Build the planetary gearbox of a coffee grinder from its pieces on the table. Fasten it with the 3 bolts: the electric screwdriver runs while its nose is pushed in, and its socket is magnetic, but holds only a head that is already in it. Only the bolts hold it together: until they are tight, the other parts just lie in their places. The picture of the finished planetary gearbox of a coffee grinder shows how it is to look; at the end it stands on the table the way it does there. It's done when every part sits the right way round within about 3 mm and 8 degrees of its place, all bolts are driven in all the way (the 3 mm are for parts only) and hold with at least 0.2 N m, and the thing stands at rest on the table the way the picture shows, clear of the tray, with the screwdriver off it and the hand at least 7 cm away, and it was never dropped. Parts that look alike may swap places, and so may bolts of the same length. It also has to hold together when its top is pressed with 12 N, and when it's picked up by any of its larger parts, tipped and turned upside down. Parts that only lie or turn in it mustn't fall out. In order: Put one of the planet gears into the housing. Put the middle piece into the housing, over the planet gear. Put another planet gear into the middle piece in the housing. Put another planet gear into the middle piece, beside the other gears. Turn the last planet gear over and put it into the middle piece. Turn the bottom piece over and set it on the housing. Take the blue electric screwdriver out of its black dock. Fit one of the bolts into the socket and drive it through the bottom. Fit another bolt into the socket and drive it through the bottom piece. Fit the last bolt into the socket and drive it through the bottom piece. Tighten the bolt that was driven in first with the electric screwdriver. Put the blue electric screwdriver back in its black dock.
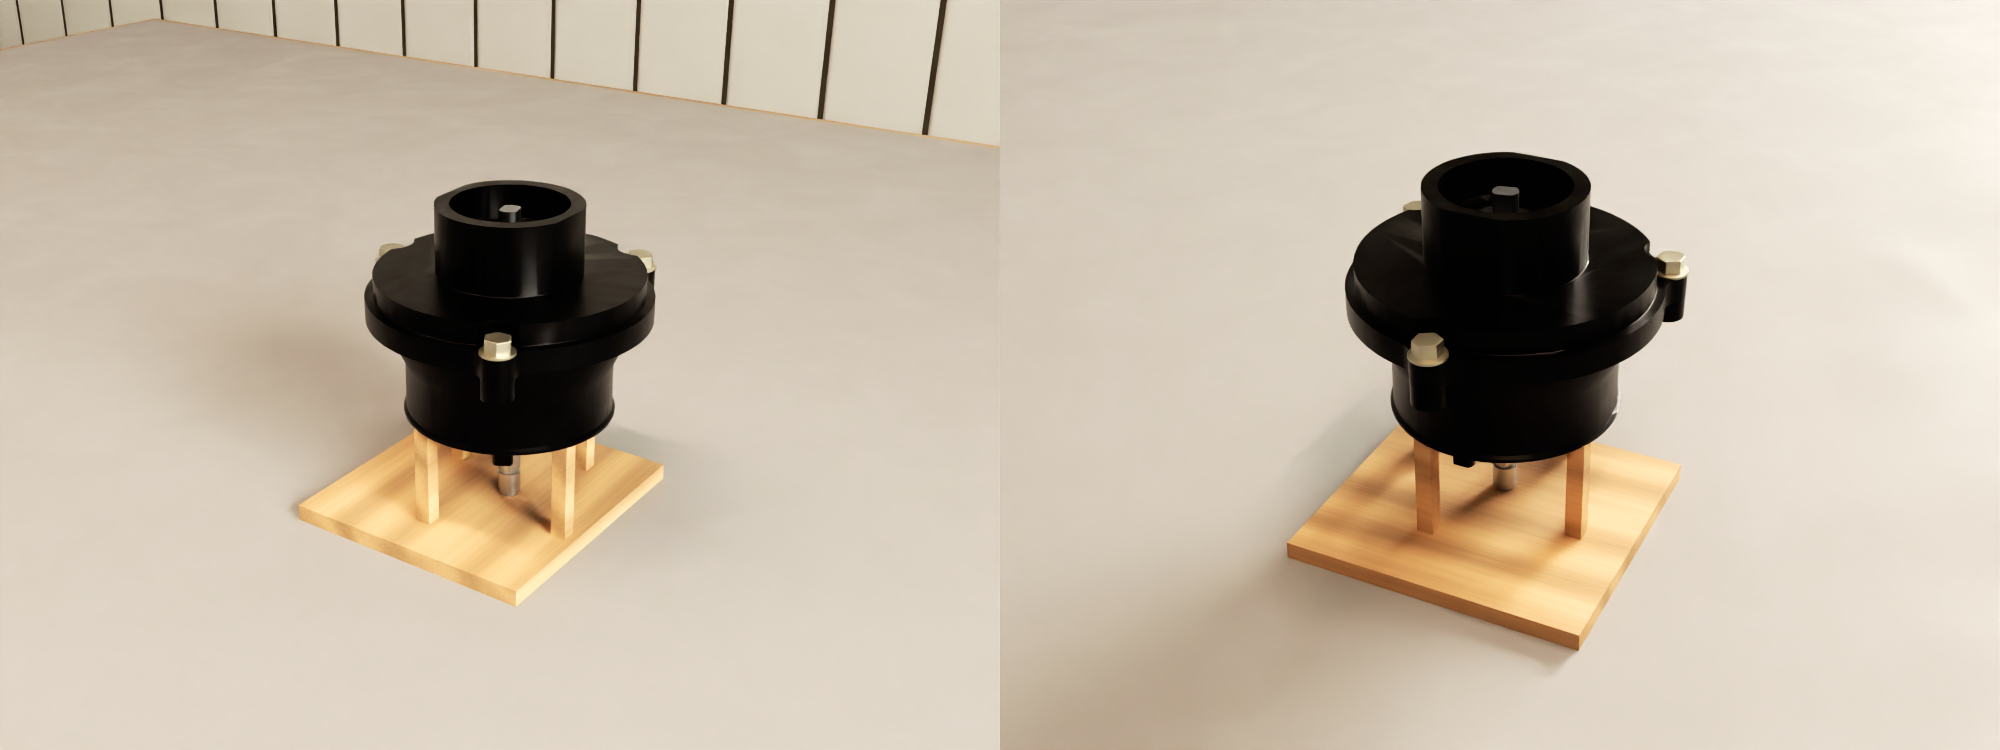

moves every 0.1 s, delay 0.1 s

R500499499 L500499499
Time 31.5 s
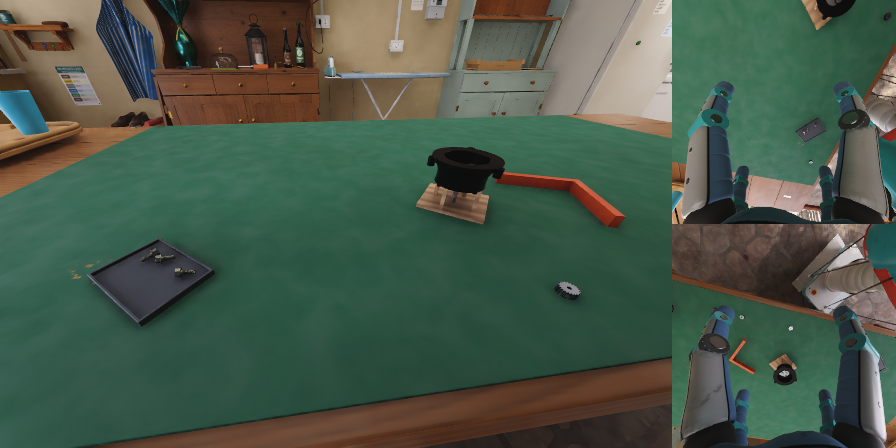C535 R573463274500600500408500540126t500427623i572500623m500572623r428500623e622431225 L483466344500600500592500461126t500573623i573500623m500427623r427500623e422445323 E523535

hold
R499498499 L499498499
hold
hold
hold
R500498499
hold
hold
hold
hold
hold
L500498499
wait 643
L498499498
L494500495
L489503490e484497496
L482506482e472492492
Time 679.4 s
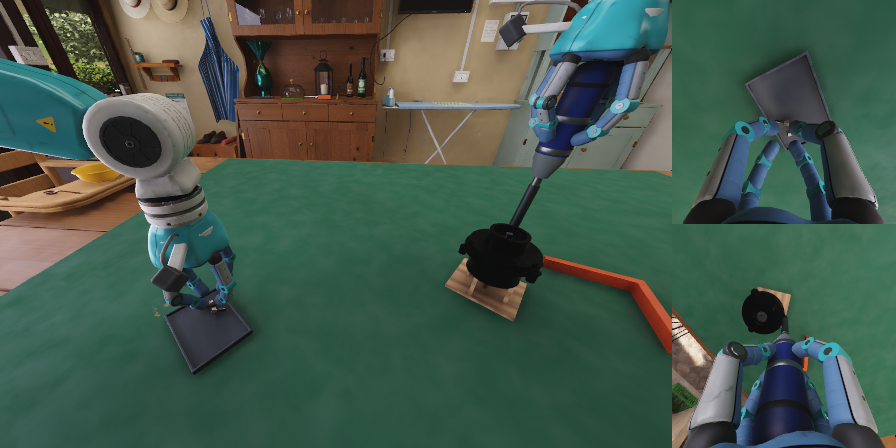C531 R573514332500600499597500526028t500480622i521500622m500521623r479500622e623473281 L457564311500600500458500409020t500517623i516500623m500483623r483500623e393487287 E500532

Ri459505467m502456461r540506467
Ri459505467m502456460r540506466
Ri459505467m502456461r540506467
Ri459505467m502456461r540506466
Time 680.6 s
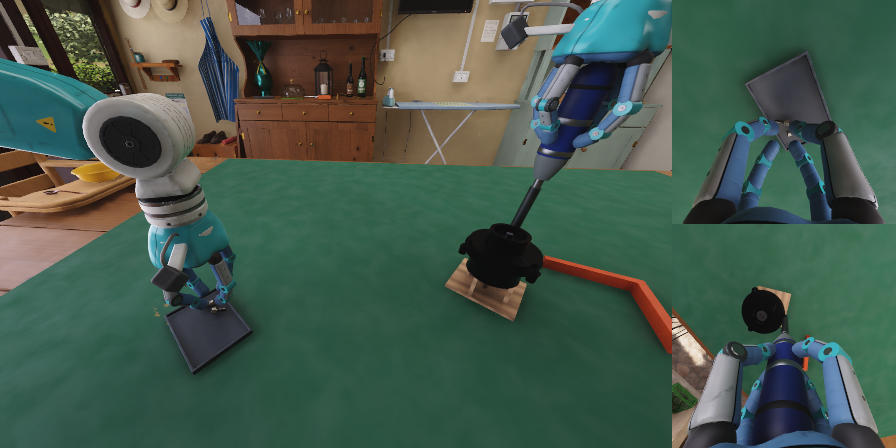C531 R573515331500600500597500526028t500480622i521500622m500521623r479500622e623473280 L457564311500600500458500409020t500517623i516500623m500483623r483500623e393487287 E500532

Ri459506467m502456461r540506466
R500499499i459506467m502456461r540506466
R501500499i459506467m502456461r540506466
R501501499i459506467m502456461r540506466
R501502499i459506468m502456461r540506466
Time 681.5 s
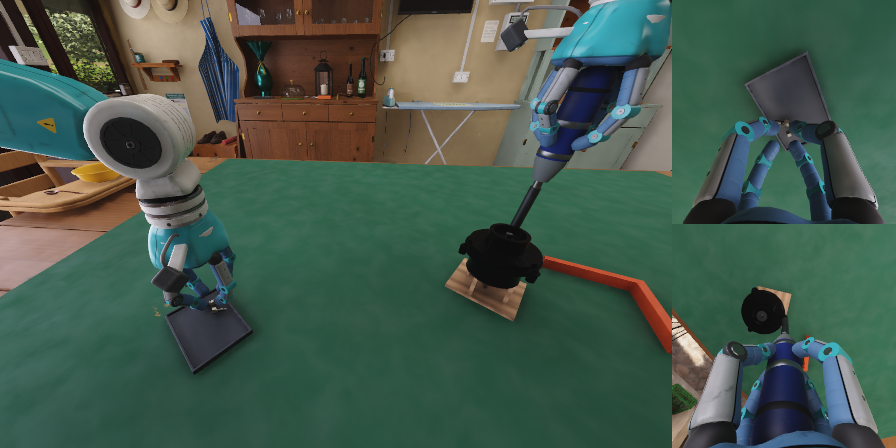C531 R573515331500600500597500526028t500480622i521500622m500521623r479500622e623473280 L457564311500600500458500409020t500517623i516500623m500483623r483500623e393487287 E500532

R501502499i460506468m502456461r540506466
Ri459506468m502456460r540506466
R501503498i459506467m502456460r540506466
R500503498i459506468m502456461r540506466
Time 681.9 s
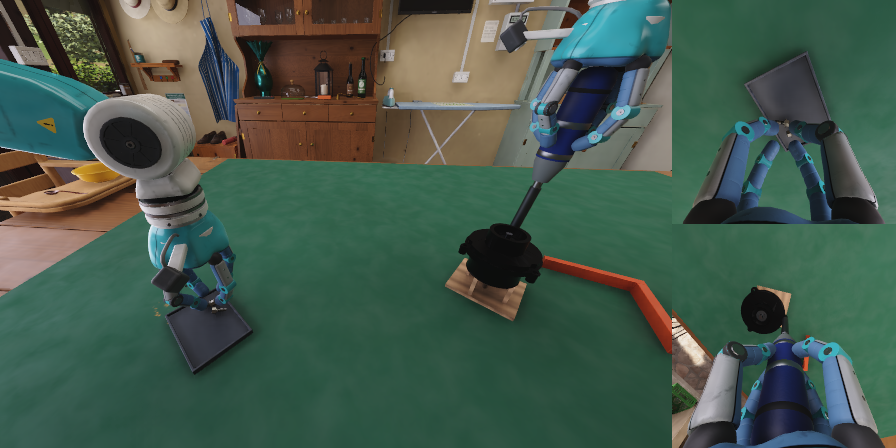C531 R573516331500600500597500526028t500480622i521500622m500521623r479500622e623473280 L457564311500600500458500409020t500517623i516500623m500483623r483500623e393487287 E500532

Ri460506468m502457461r540506466
Ri460506469m502457461r540506466
Ri460506468m502456461r540506466
Ri460506468m502456461r540506466
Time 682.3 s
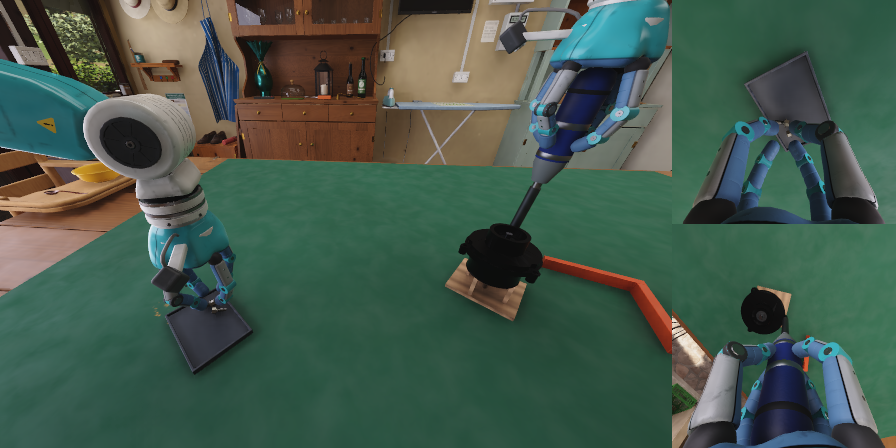C531 R573516331500600500597500526028t500480622i521500622m500521623r479500622e623473280 L457564311500600500458500409020t500517623i516500623m500483623r483500623e393487287 E500532

Ri460506468m502456461r540506466
Ri460506469m502456461r540506466
Ri460506469m502456461r540506466
Ri460506469m502456461r540506466
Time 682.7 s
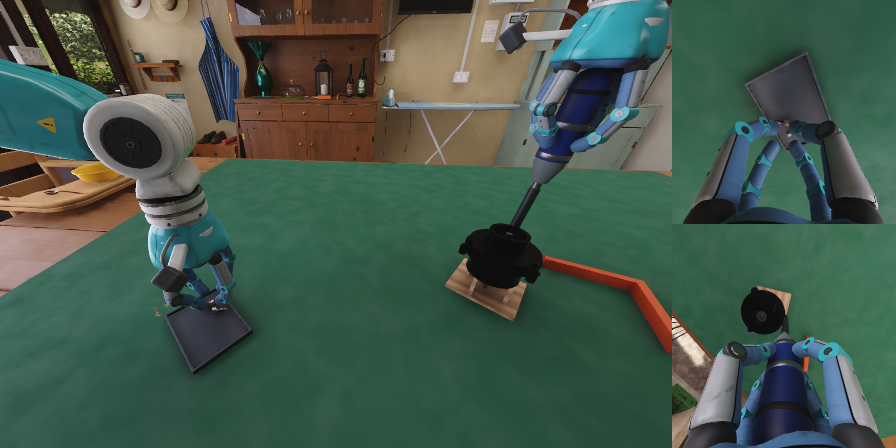C531 R573516331500600500597500526028t500480622i521500622m500521623r479500622e623473280 L457564311500600500458500409020t500517623i516500623m500483623r483500623e393487287 E500532

Ri460506469m502456461r540506466
Ri460506469m502456461r540506466
Ri460506469m502456461r540506466
Ri460506468m502456461r540506466
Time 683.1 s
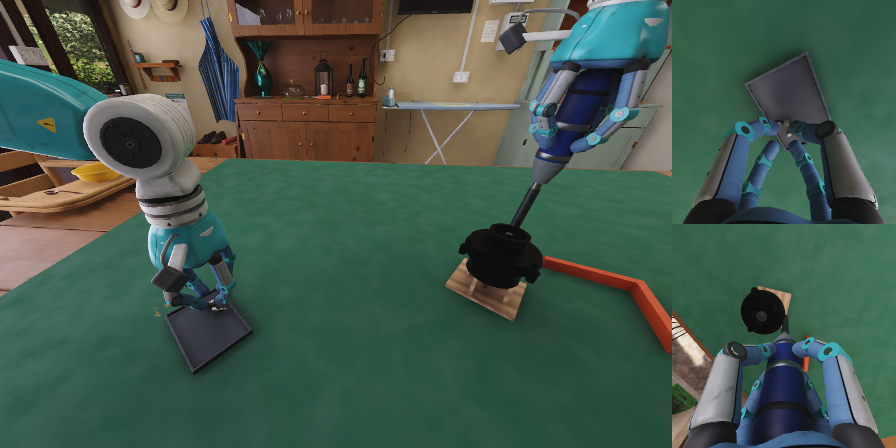C531 R573516331500600500597500526028t500480622i521500622m500521623r479500622e623473280 L457564311500600500458500409020t500517623i516500623m500483623r483500623e393487287 E500532

Ri460506469m502456461r540506466
Ri460506469m502456461r540506466
Ri460506469m502456461r540506466
Ri460506469m502456461r540506466
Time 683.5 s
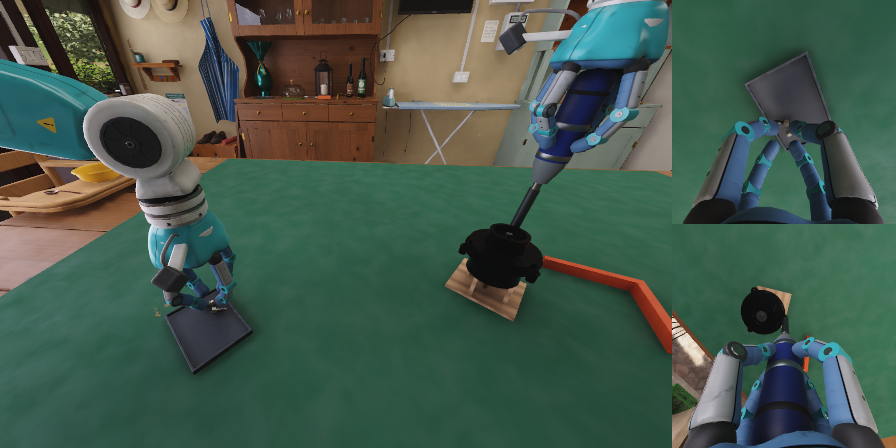C531 R573516331500600500597500526028t500480622i521500622m500521623r479500622e623473280 L457564311500600500458500409020t500517623i516500623m500483623r483500623e393487287 E500532

Ri460506469m502456461r540506466
Ri460506469m502456461r540506466
Ri460506469m502456461r540506466
Ri460506469m502456461r540506466
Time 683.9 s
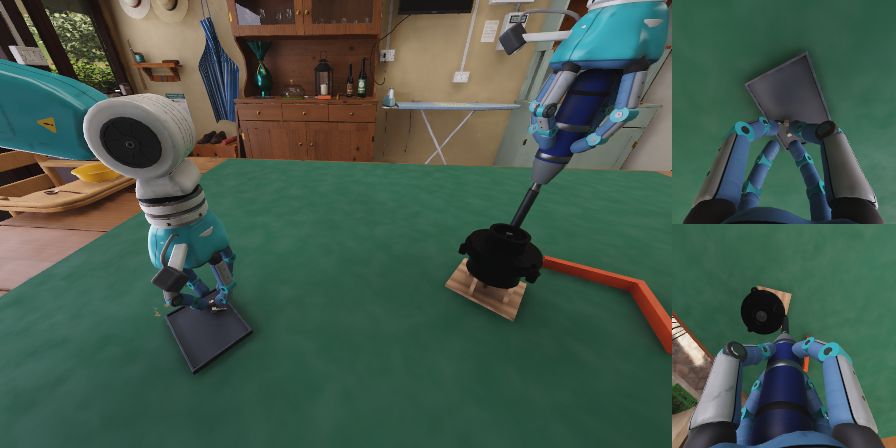C531 R573516331500600500597500526028t500480622i521500622m500521623r479500622e623474280 L457564311500600500458500409020t500517623i516500623m500483623r483500623e393487287 E500532

Ri460506469m502456461r540506466
Ri460506469m502456461r540506466
Ri460506469m502456461r540506466
Ri460506469m502456461r540506466
Ri460506469m502456461r540506466
Ri460506469m502456461r540506466
Ri460506469m502456461r540506466
Ri460506469m502456461r540506466
Ri460506469m502456461r540506466
Ri460506469m502456461r540506466
Ri460506469m502456461r540506466
Ri460506469m502456461r540506466
Ri460506469m502456461r540506466
Ri460506469m502456461r540506466
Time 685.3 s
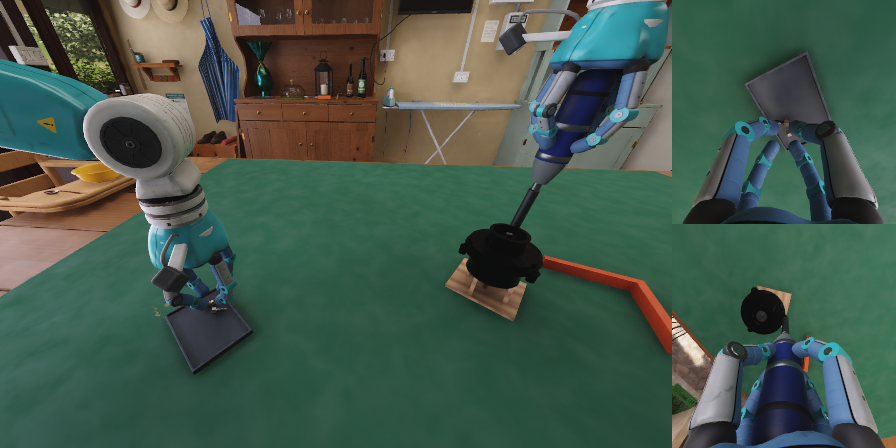C531 R573516331500600500597500526028t500480622i521500622m500521623r479500622e623474280 L457564311500600500458500409020t500517623i516500623m500483623r483500623e393487287 E500532

Ri460506469m502456461r540506466
Ri460506469m502456461r540506466
Ri460506469m502456461r540506466
Ri460506469m502456461r540506466
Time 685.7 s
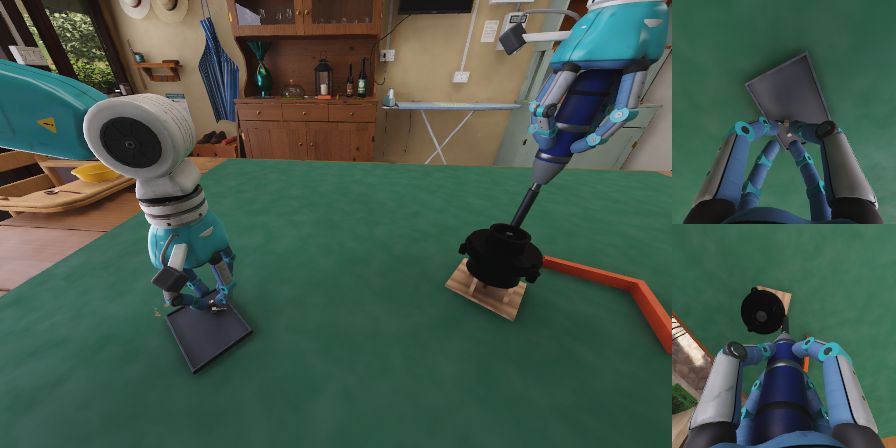C531 R573516331500600500597500526028t500480622i521500622m500521623r479500622e623474280 L457564311500600500458500409020t500517623i516500623m500483623r483500623e393487287 E500532

Ri460506469m502456460r540506465
Ri460506469m502456460r540506465
Ri460506469m502456461r540506466
Ri460506469m502456461r540506465
Ri460506469m502456461r540506465
Ri460506469m502456460r540506465
Ri460506469m502456460r540506465
Ri460506469m502456460r540506465
Ri460506469m502456461r540506465
Ri460506469m502456461r540506465
Ri460506469m502456460r540506465
Ri460506469m502456460r540506465
Ri460506469m502456460r540506465
Ri460506469m502456461r540506465
Ri460506469m502456461r540506465
Ri460506469m502456460r540506465
Ri460506469m502456460r540506465
Ri460506469m502456460r540506465
Ri460506469m502456461r540506465
Ri460506469m502456461r540506465
Ri460506469m502456460r540506465
Ri460506469m502456460r540506465
Ri460506469m502456460r540506465
Ri460506470m502456461r540506466
Ri460506470m502456461r540506466
Ri460506469m502456460r540506465
Ri460506469m502456460r540506465
Ri460506469m502456460r540506465
Ri460506470m502456461r540506466
Ri460506470m502456461r540506466
Ri460506469m502456460r540506465
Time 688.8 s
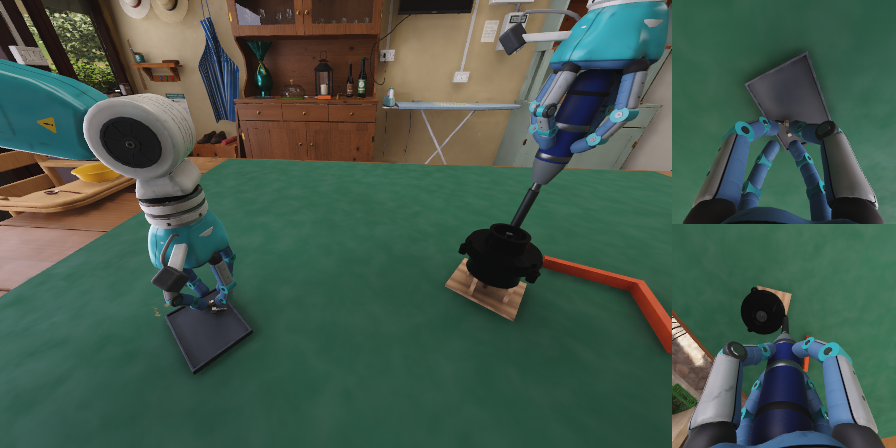C531 R573516331500600500597500526028t500480622i521500622m500521623r479500622e623474280 L457564311500600500458500409020t500517623i516500623m500483623r483500623e393487287 E500532

Ri460506469m502456460r540506465
Ri460506469m502456460r540506465
Ri460506470m502456461r540506465
Ri460506470m502456461r540506465
Ri460506469m502456460r540506465
Ri460506469m502456460r540506465
Ri460506469m502456460r540506465
Rt501527483i460506470m502456461r540506465
Ri460506470m502456461r540506465
Ri460506469m502456460r540506465
Ri460506469m502456460r540506465
Ri460506469m502456460r540506465
Ri460506470m502456461r540506465
Ri460506470m502456461r540506465
Ri460506469m502456460r540506465
Ri460506470m502456460r540506465
Ri460506470m502456460r540506465
Ri460506470m502456461r540506465
Ri460506469m502456460r540506465
Ri460506469m502456460r540506465
Ri460506470m502456460r540506465
Ri460506470m502456461r540506465
Ri460506470m502456461r540506465
Ri460506470m502456460r540506465
Ri460506470m502456460r540506465
Ri460506470m502456460r540506465
Ri460506470m502456461r540506465
Ri460506470m502456461r540506465
R501497498i460506470m502456460r540506465 L500502499
R501494499i460506470m502456460r540506465 L499507499
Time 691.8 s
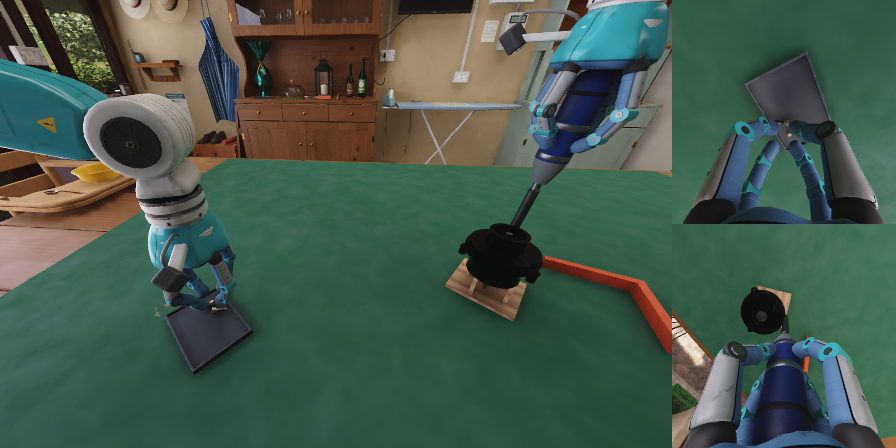C531 R573516331500600500597500526028t500479622i521500622m500521623r479500622e623474280 L457564311500600500458500409020t500517623i516500623m500483623r483500623e393487287 E500532

R501489499i460506470m502456460r540506465 L498510498
R501482499i460506469m502456459r540506465 L499511497
R501477498i459506469m502456460r540506465 L499508497
R500480498i459506467m502456460r539506466 L499504498
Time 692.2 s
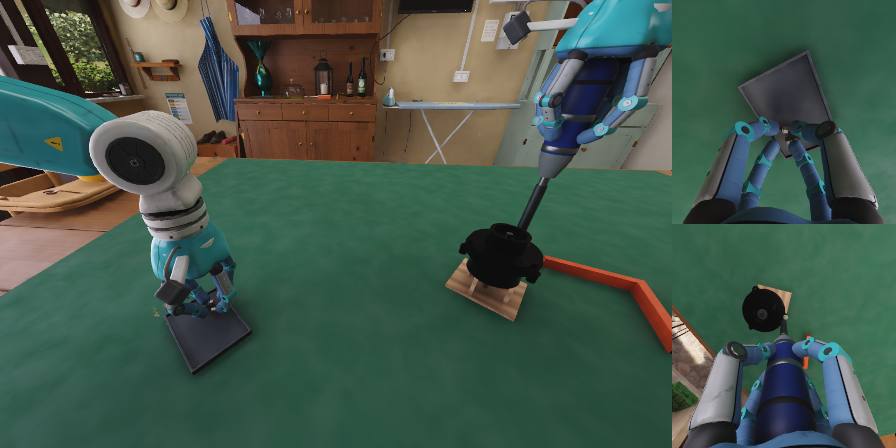C531 R573512331500600499597500526028t500479622i521500622m500520623r480500622e623472280 L457569311500600500458500409020t500517623i516500623m500483623r484500623e393489287 E500532

R500484500i459506467m502456460r539506466e500489500
R500488500i459506467m502456460r539506466
R499491499i459506467m502456460r539506466 L500498499
Ri459506467m502456460r539506466
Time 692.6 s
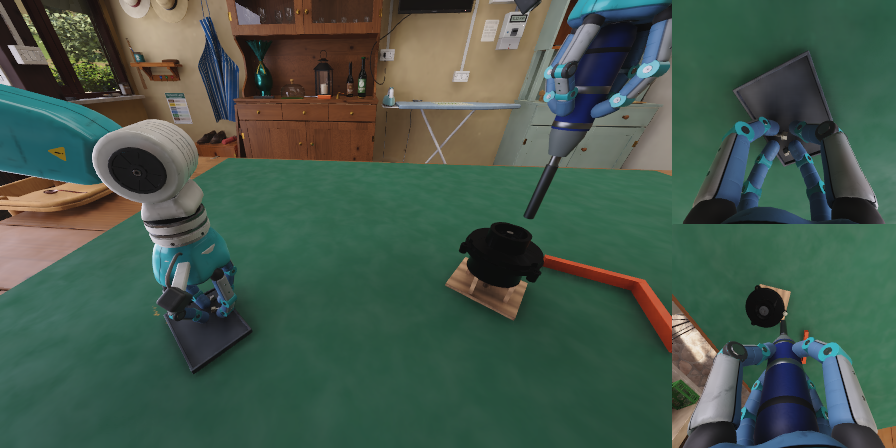C531 R574506331501600499597500526028t500479622i521500622m500520623r480500622e623467281 L457570310500600500458500409020t500517623i516500623m500483623r483500623e393490287 E500532

Ri459506467m502456460r539506466
Ri459506467m502456460r539506466
Ri459506467m502456460r539506466
Ri459506467m502456460r539506466 Lt500494500i495500500m500505500r505500500
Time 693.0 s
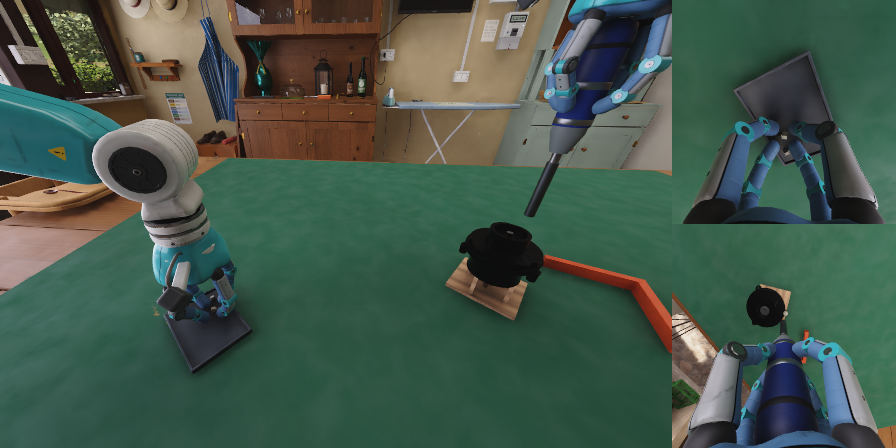C531 R573506331501600499597500526028t500479622i521500622m500520623r480500622e623467281 L457570310500600500458500409020t500517623i516500623m500483623r483500623e394490287 E500532

Ri459506467m502456460r539506466
Ri459506467m502456460r539506466 Lt500494500i495500500m500505500r505500500
Ri459506467m502456460r539506466 Lt500494500i495500500m500505500r506500500
Ri459506467m502456460r539506466 Lt500494500i495500500m500505500r506500500
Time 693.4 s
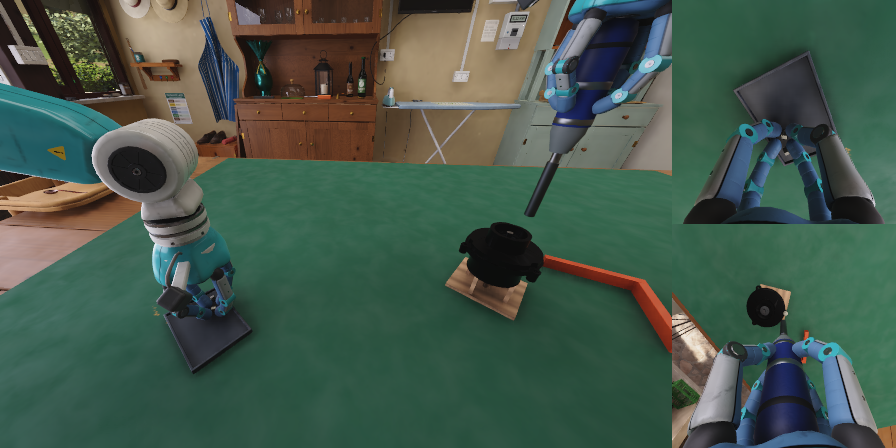C531 R573506331501600499597500526028t500479622i521500622m500520623r480500622e623467281 L457570310500600500458500409010t500511624i512500623m500487623r487500623e393490287 E500532

Ri459506467m502456460r539506467 Lt500494500i494500500m500505500r506500500
Ri458506467m502456460r539506467 Lt500498499i497500499m500502499r502500499
Rt501527483i458506467m502456460r539506467 Lt500495497i494500496m500507496r507500496
Rt501527483i458506467m502456460r539506467 Lt500494496i493500495m500509495r509500495
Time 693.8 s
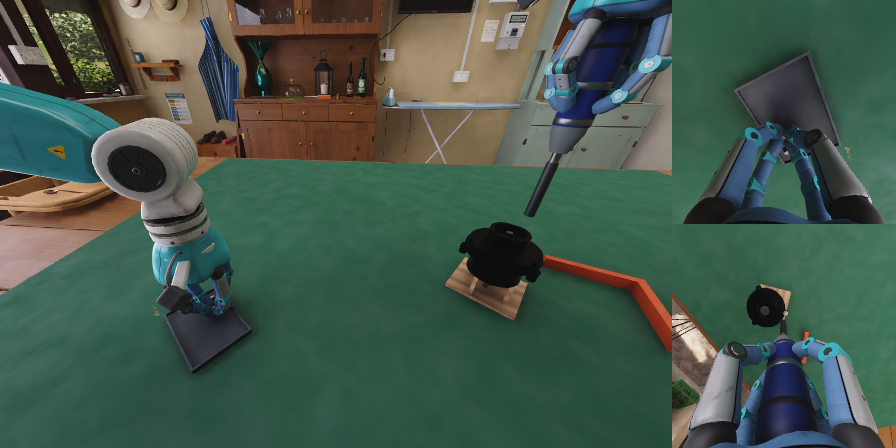C531 R573506331501600499597500526028t500479622i521500622m500520623r479500622e623467281 L457570311500600500458500409005t500508625i509500624m500489624r490500625e393490287 E500532

Rt501527483i459506467m502456460r539506467 Lm500508496
Ri458506466m502456459r539506466
Rt501527483i458506466m502456460r539506467 Li494500497
Rt501527483i458506466m502456460r539506467
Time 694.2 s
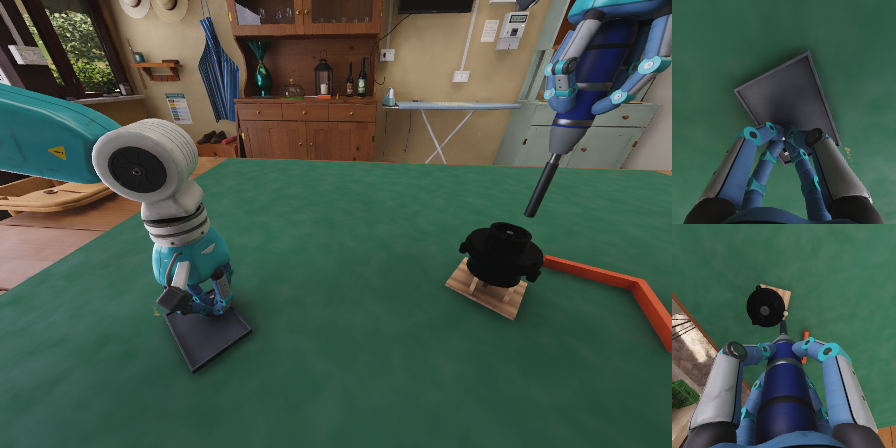C531 R573506331501600499597500526028t500479622i521500622m500520623r479500622e623467281 L457570311500600500458500409003t500507624i509500623m500490623r491500624e393490287 E500532

Rt501527483i458506466m502456460r539506467
Rt501527483i458506466m502456460r539506467
Rt501527483i458506466m502456460r539506467
Rt501527483i458506466m502456460r539506467 L500499499500498500500
Rt501527483i458506466m502456460r539506467 L500499498500492500500r508500495
Rt501527483i458506466m502456460r539506467 L501499496500483500500
Rt501527483i458506466m502456460r539506467 L501500495500474500500
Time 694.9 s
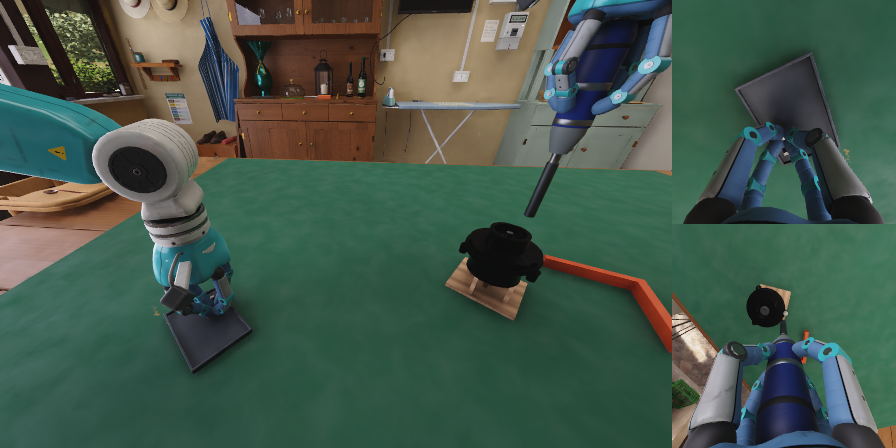C531 R573506331501600499597500526028t500479622i521500622m500520623r479500622e623467281 L457570310500600500463500407003t500507624i509500623m500490623r491500624e393490287 E500532

Rt501527483i458506466m502456460r539506467 L502500494500468500500r508500496
Rt501527483i458506466m502456460r539506467 L502500494500464500500
Rt501527483i458506466m502456460r539506467 L502500494500463500500i495500498
Rt501527483i458506466m502456460r539506467 L502500493500464500500
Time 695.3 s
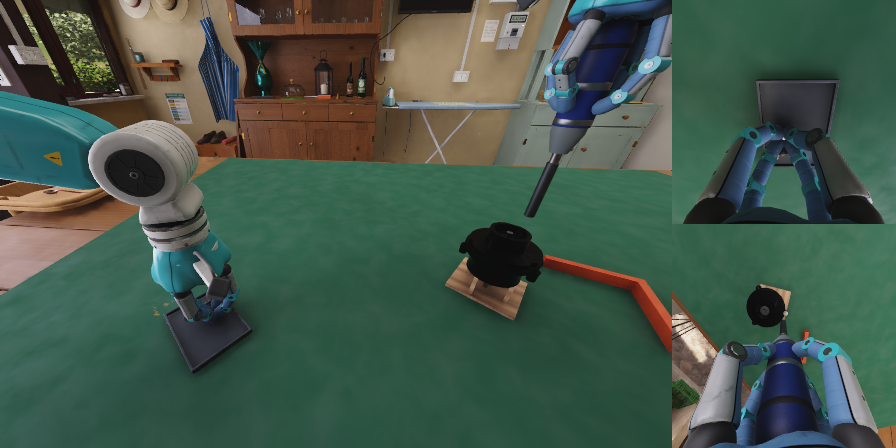C531 R573506331501600499597500526028t500479622i521500622m500520623r479500622e623467281 L457570309500600500501500400003t500507624i509500623m500490623r491500623e393493285 E500532

Rt501527483i458506466m502456460r539506467 L502500492500464500500
Rt501527483i458506466m503456460r539506467 L502500493500464500500
Rt501527483i458506465m503456460r539506467 L501500493500464500500
Rt501527483i458506465m503456460r539506467 L502500493500465500500
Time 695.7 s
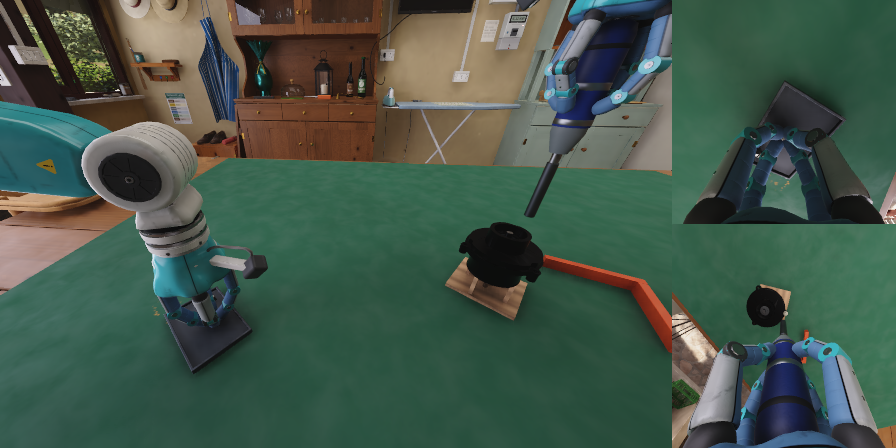C531 R573506331501600499597500526028t500479622i521500622m500520623r479500622e623467281 L458570306500600500559500419003t500507624i509500623m500490623r491500623e392497284 E500532

Rt501527483i458506465m503456460r539506467 L502500493500465500500
Rt501527483i458506465m503456460r539506467 L501500495500464500500
Rt501527483i458506465m503456460r539506467 L500500496500464500500
Rt501527483i458506465m503456460r539506467 L500500497500463500500
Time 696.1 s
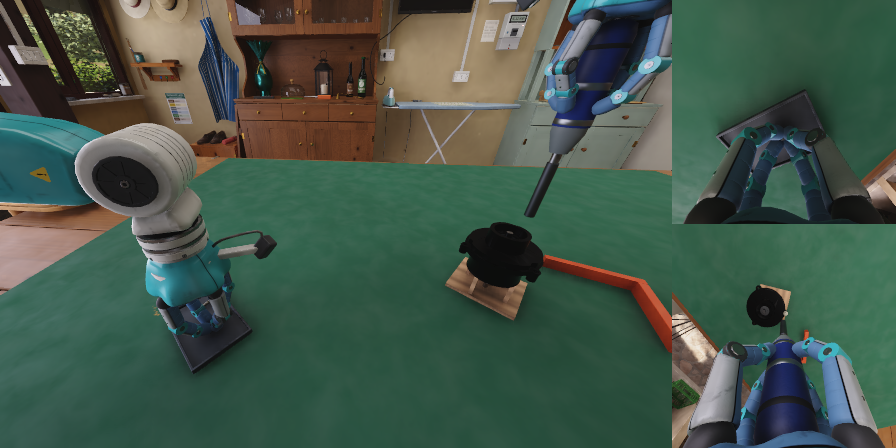C531 R573506331501600499597500526028t500479622i521500622m500520623r479500622e623467281 L459570304500600500592500461003t500507624i508500623m500490623r491500623e392501281 E500532

Rt501527483i458506465m503456460r539506467 L499500498500463500500m499507496
Rt501527483i458506465m503456460r539506467 L499500499500464500500m499507496
Rt501527483i458506465m503456460r539506468 L499500499500469500500m499507496
Rt501527483i458506465m503456460r539506468 L499500499500478500500m499507497
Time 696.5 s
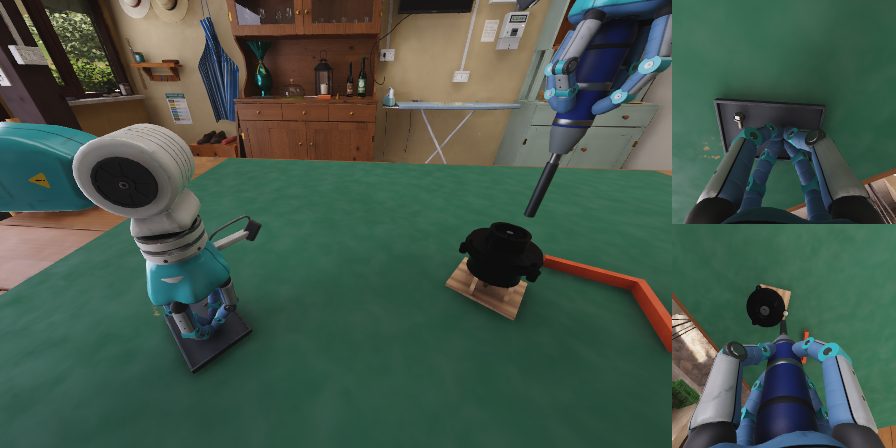C531 R573506331501600499597500526028t500479622i521500622m500520623r479500622e623467281 L459570304500600500599500515003t500507624i508500623m500491623r491500624e392505279 E500532

Rt501527483i458506465m503456460r539506468 L500500499500486500500m499507497
Rt501527483i458506465m503456460r539506468 L500500499m499507497
Rt501527483i458506465m503456460r539506468 Lm499507497
Rt501527483i458506465m503456460r539506468 Lm499507497
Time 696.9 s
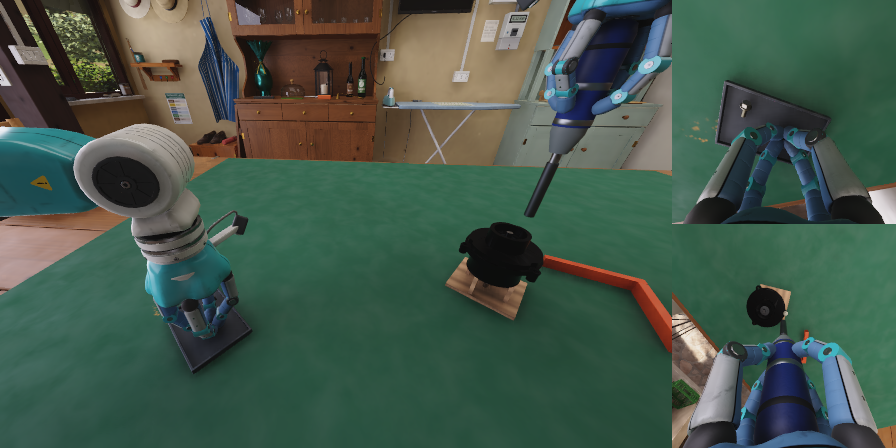C531 R573506331501600499597500526028t500479622i521500622m500520623r479500622e623467281 L459570304500600500593500537003t500507624i508500623m500491623r491500624e392507278 E500532

Rt501527483i458506465m503456460r539506468 Lm499507497
Rt501527483i458506465m503456460r539506468 Lm499507497
Rt501527483i458506465m503456460r539506468 Lt500497498i498500499m499504498r505500498
Rt501527483i458506465m503456460r539506468 Lt500499500i499500500m500501500r501500500
Rt501527483i458506465m503456460r539506468 Lt500501500i501500500m500499500r499500500
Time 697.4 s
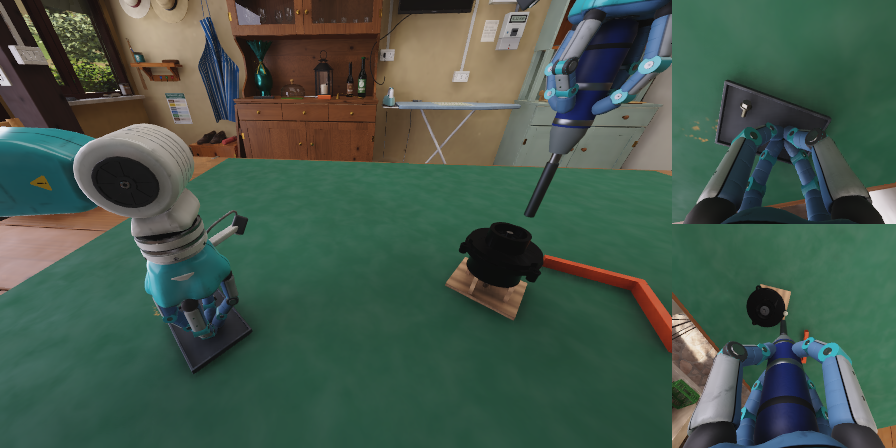C531 R573506331501600499597500526028t500479622i521500622m500520623r479500622e623467281 L459570304500600500593500537003t500507624i508500623m500490623r491500624e392507278 E500532

Rt501527483i458506465m503456460r539506468 Lt500502500i503500500m500497500r498500500
Rt501527483i458506465m503456460r539506468
Rt501527483i458506465m503456460r539506468 Lm500498500
Rt501527483i458506465m503456460r539506468 L500498499t500508499i507500500m500493500r494500499
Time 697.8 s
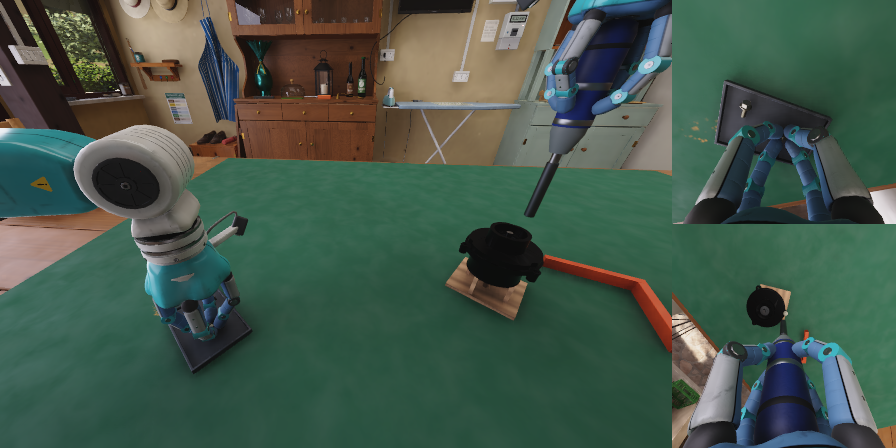C531 R573506331501600499597500526028t500479622i521500622m500520623r479500622e623467281 L459570304500600500593500537008t500509624i511500623m500488623r489500624e392507278 E500532

Rt501527483i458506464m503456460r539506468 L500496499t500509499m500492500
Rt501527483i458506464m503456460r539506468 L499494500500502500500t500507499m500494500
Rt501527483i458506464m503456460r539506468 L499491500500508500500t500502500i502500500m500499500
Rt501527483i458506464m503456460r539506468 L499490500500517500500r499500500
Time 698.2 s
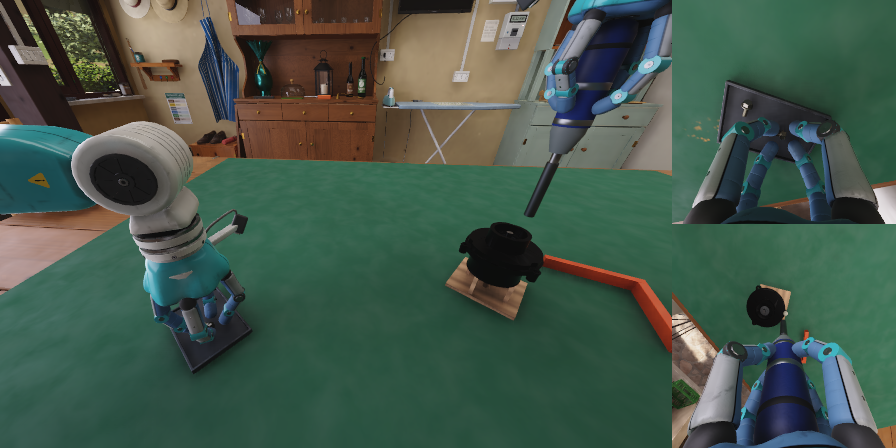C531 R573506331501600499597500526028t500479622i521500622m500520623r479500622e623467281 L459570304500600500593500536022t500517623i516500623m500482623r484500623e392507278 E500532

Rt501527483i458506464m503456460r539506468 L498493500500529500500
Rt501527483i458506464m503456460r539506468 L497495501500538500500
Rt501527483i458506464m503456460r539506468 L496497501500542500500
Rt501527483i458506464m503456460r539506468 L496497501500543500500
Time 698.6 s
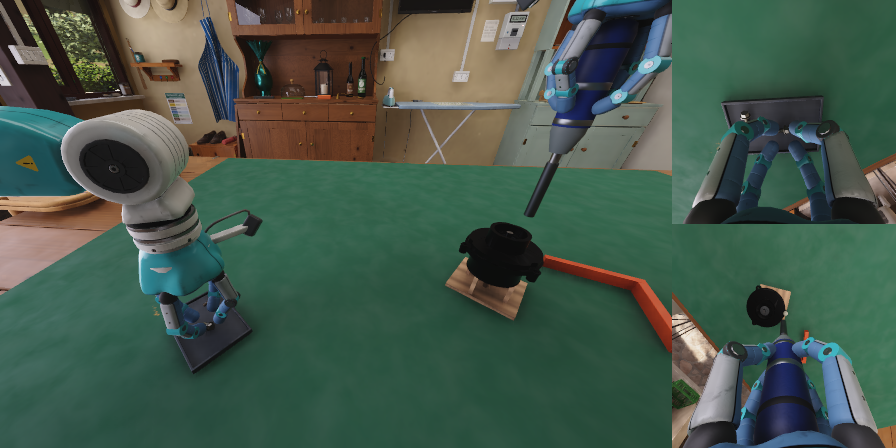C531 R573506331501600499597500526028t500479622i521500622m500520623r479500622e623467281 L458567304500600500599500488021t500517623i517500623m500483623r483500623e391502280 E500532

Rt501527483i458506464m503456460r539506468 L496498500500543500500
Rt501527483i458506464m503456460r539506468 L496498500500543500500
Rt501527483i458506464m503456460r539506468 L497498501500543500500
Rt501527483i458506464m503456460r539506468 L497498501500539500500
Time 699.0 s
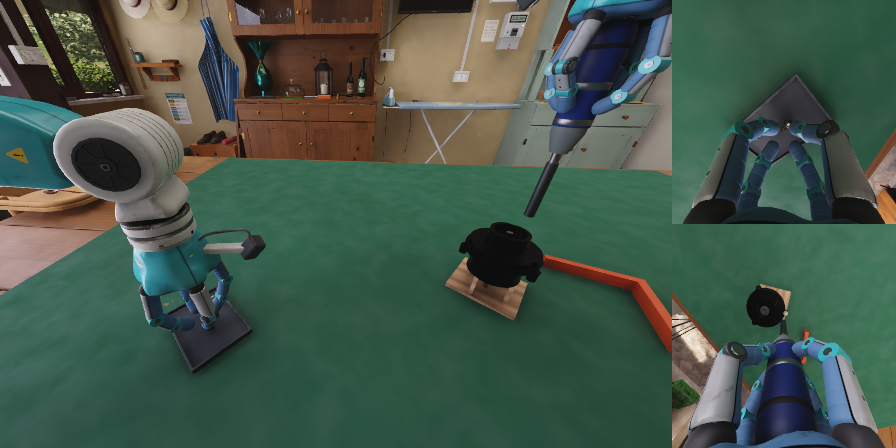C531 R573506331501600499597500526028t500479622i521500622m500520623r479500622e623467281 L456567305500600500571500429020t500517623i517500623m500483623r483500623e390497282 E500532

Rt501527483i458506464m503456460r539506468 L497498501500531500500
Rt501527483i458506464m503456460r539506468 L498498500500520500500
Rt501527483i458506464m503456460r539506468 L499498499500509500500
Rt501527483i458506464m503456460r539506469 L500498499
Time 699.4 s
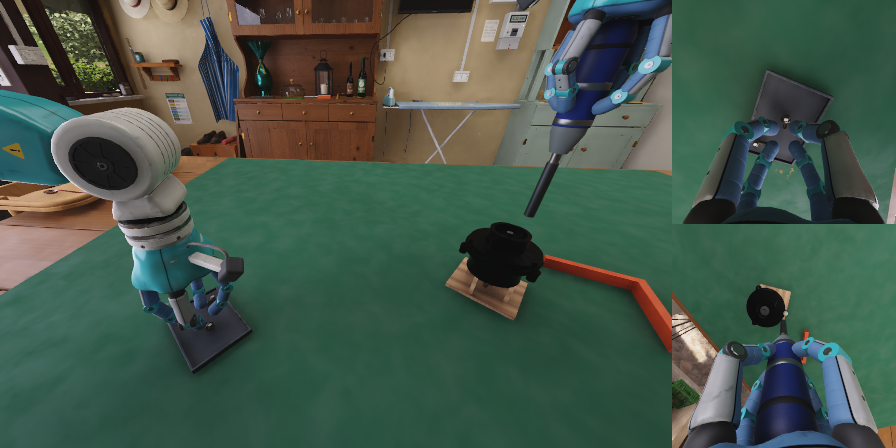C531 R573506331501600499597500526028t500479622i521500622m500520623r479500622e623467281 L455567305500600500538500407020t500517623i517500623m500483623r483500623e389493283 E500532

Rt501527483i458506464m503456460r539506469
Rt501527483i458506464m503456460r539506469
Rt501527483i458505464m503456460r539506469
Rt501527483i458505464m503456460r539506469
Rt501527483i458505464m503456460r539506469
Rt501527483i458505464m503456460r539506469
Rt501527483i458505464m503456460r539506469
Rt501527483i458505464m503456460r539506469
Rt501527483i458505464m503456460r539506469
Rt501527483i458505463m503456460r539506469
Rt501527483i458505463m503456460r539506469
Rt501527483i458505463m503456460r539506469
Rt501527483i458505463m503456460r539506469
Rt501527483i458505464m503456460r539506469
Rt501527483i458505463m503456460r539506469
Rt501527483i458505463m503456460r539506469
Rt501527483i458505463m503456460r539506469
Rt501527483i458505463m503456460r538506469
Rt501527483i458505463m503456460r538506469
Rt501527483i458505463m503456460r538506469
Rt501527483i458505463m503456460r538506469
Rt501527483i458505463m503456460r538506469
Rt501527483i458505463m503456460r538506469
Rt501527483i458505463m503456460r538506469
Rt501527483i458505463m503456460r538506469
Rt501527483i458505463m503456460r538506469
Rt501527483i458505463m503456460r538506469
Rt501527483i458505463m503456460r538506469
Rt501527483i458505463m503456460r538506469
Rt501527483i458505463m503456460r538506469
Rt501527483i458505463m503456460r538506469
Rt501527483i458505463m503456460r538506469
Rt501527483i458505463m503456460r538506469
Rt501527483i458505463m503456460r538506469
Rt501527483i458505463m503456460r538506469
Rt501527483i458505463m503456460r538506470
Rt501527483i458505463m503456460r538506470
Rt501527483i458505463m503456460r538506470
Rt501527483i458505463m503456460r538506470
Rt501527483i458505463m503456460r538506470
Rt501527483i458505463m503456460r538506470
Rt501527483i458505463m503456460r538506470
R500497499501500501500t501527483i458505463m503456460r538506470
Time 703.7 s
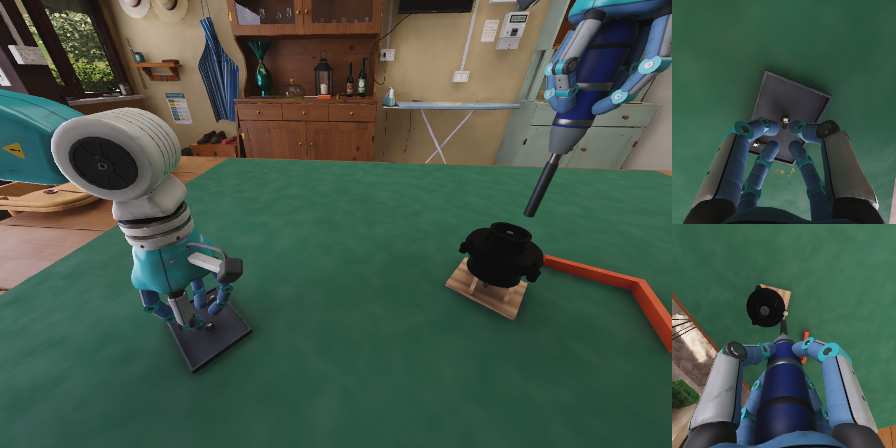C531 R573506331501600499597500526028t500479622i521500622m500520623r479500622e623467281 L455567305500600500537500407020t500517623i517500623m500483623r483500623e389493283 E500532

R495497501502500502500t501527483i458505463m503456460r538506470 L499499499
R489497505502500504500t501527483i458505463m503456460r538506470 L499499499500501500500
R478497511504500507500t501527483i458505463m503456460r538506470 L498500500500503500500
R468497515506499511500t501527483i458505463m503456460r538506470 L497501500500504499500
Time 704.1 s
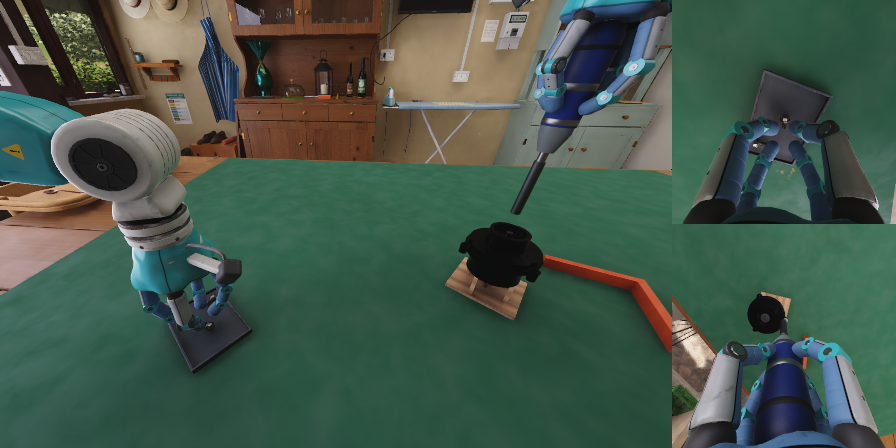C531 R570506333496600501597504526028t500479622i521500622m500521623r479500622e622468281 L455567305500600500536500407020t500517623i517500623m500483623r483500623e389493283 E500532

R460498516508499515500t501527483i458505463m503456460r538506470 L498502500500504499500
R455500515509499517500t501527483i458505463m503456460r538506470 L499503499500504500500
R456506509510499518500t501527483i458505463m503456460r538506470 L500504499
R458511502511500519500t501527483i458505463m503456460r538506470 L500505499
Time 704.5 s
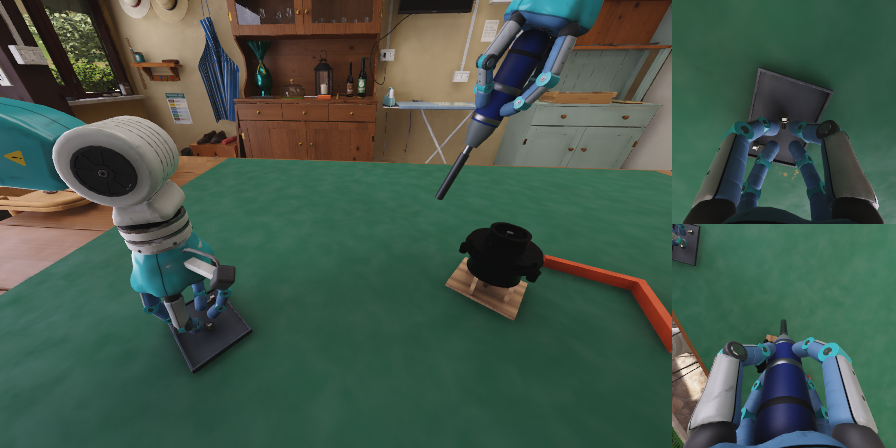C531 R551507340473595513593522529028t500479622i521500622m500520623r479500622e617472285 L454569306500600500530500405020t500517623i517500623m500483623r483500623e389494282 E500532

R460515492510500519500t501527483i458505463m503456460r538506470 L500504499
R461518484510499518500t501527483i458505463m503456460r538506470
R465519476510499516500t501527483i458505463m503456461r538506470
R470520468509500515500t501527483i458505463m503456461r538506470 L500499499
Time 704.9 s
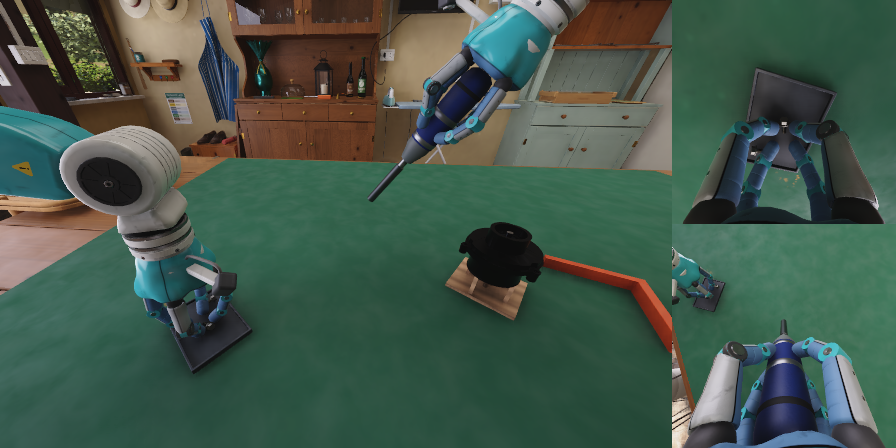C531 R533515337449582526584542534028t500479622i521500622m500521623r479500622e618485283 L454571306500600500530500405020t500517623i517500623m500483623r483500623e389495282 E500532

R476521463508500514500t501527483i458505462m503456460r538506470
R480523462507499513500t501527483i458505462m503456460r538506470
R483526460506499512500t501527483i458505463m503456460r538506470
R484527456506499512500t501527483i459506464m503456460r538506469
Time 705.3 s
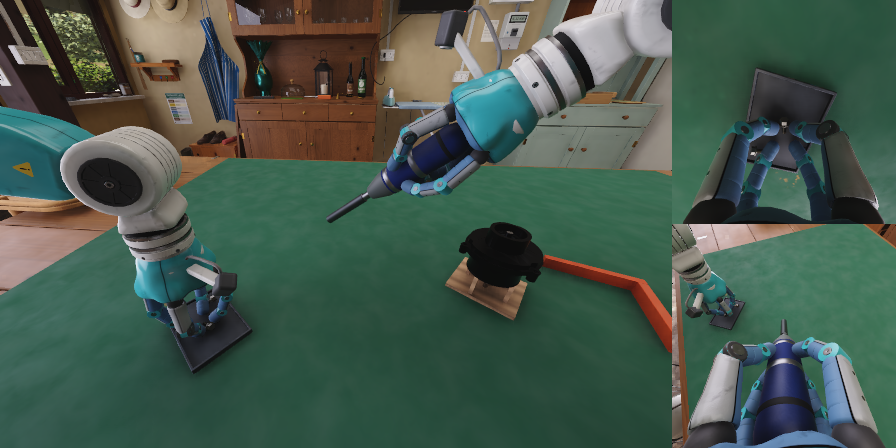C531 R522525322434566535574554540028t500480622i521500622m500520623r479500622e622500274 L454571306500600500530500405020t500517623i517500623m500483623r483500623e389495282 E500532

R486525455506500511500t501527483i459505464m503456461r538506470
R488524456506500510500t501527483i458505463m503456460r538506469
R489524457506499509500t501527483i458505463m503456460r538506470
R489524457505499509500t501527483i458505463m503456460r538506469
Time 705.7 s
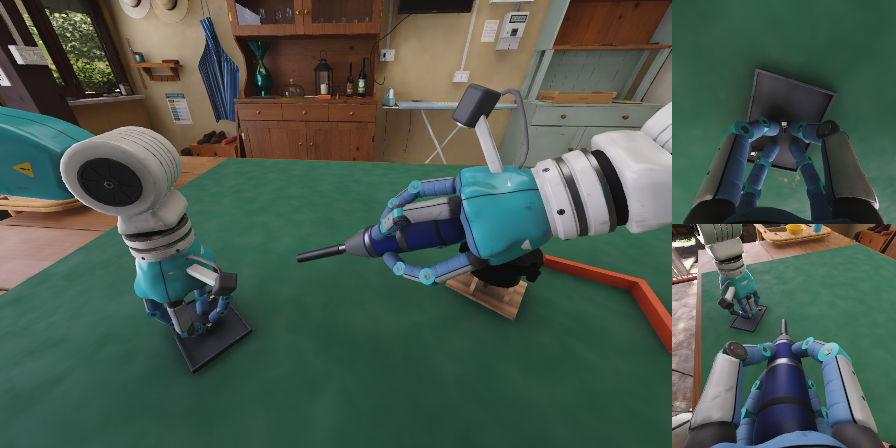C531 R516538303424551540565561545027t500480622i521500622m500520623r479500622e623518257 L454571306500600500530500405020t500517623i517500623m500483623r483500623e389495282 E500532

R489524458505500508500t501527483i458505463m503456460r539506469e490535441
R488523458505500508500t501527483i458505463m503456460r539506469e484535432
R488522464504500507500t501527483i458505463m503456460r539506469e481528436
R488520473503500506500t501527483i458505463m503456460r539506469e481520450
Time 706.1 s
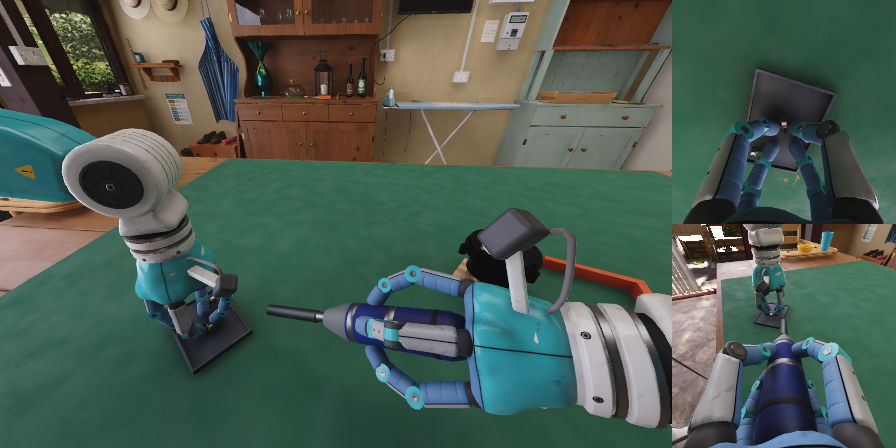C531 R511549285418538543556565550027t500480622i521500622m500520623r479500622e619535231 L454571306500600500530500405020t500517623i517500623m500483623r483500623e389495282 E500532

R485515486502500504500t501527483i458505463m503456460r539506469e479515470
R481511497501500502500t501527483i458505463m503456460r539506469e476514486
R479508505t501527483i458505463m503456460r539506469e473514496
R479507509t501527483i458505463m503456460r539506469e472513500
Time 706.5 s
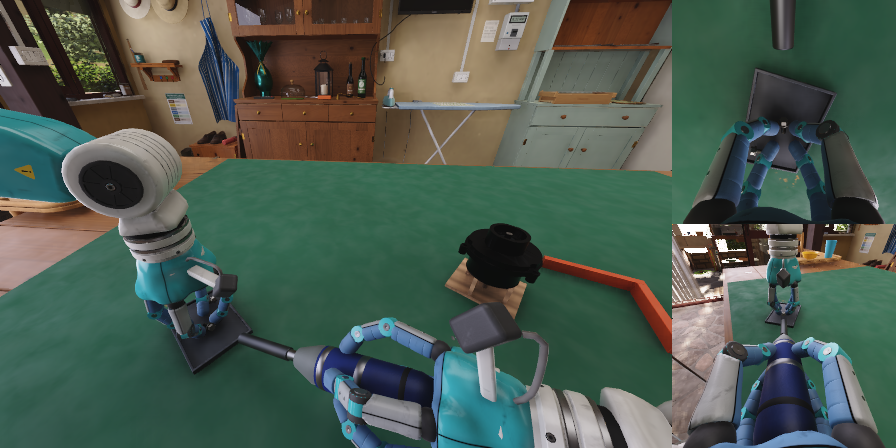C531 R503556280416532544553567552027t500480622i521500622m500520623r479500622e610542216 L454571306500600500530500405020t500517623i517500623m500483623r483500623e389495282 E500532

R481505510t501527483i458505463m503456460r539506469e474511501
R484503509t501527483i458505463m503456460r539506469e476509500
R488502506t501527483i458505463m503456460r539506469e482507499
R492501503t501527483i458505463m503456460r539506469e488504498
